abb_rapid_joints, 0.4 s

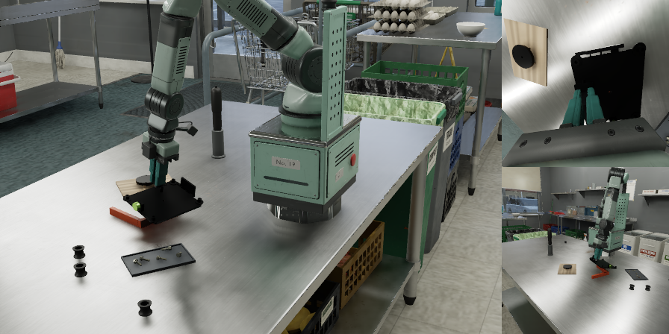R joints -50 43 -11 126 -42 6 11, 335 194 98, 22 -8 -97, -93 28 -23, 12. Camera -629 1469 713, 44 -83 -35, -88 -47 -2
MoveAbsJ [-49.8,43.0,-11.4,126.5,-42.1,5.9,10.7], vmax, fine, tool0;
g_MoveTo 11.5;

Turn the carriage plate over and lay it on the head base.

MoveAbsJ [-18.4,45.0,8.7,116.7,-34.5,19.0,-0.7], vmax, fine, tool0;
g_MoveTo 0.0;
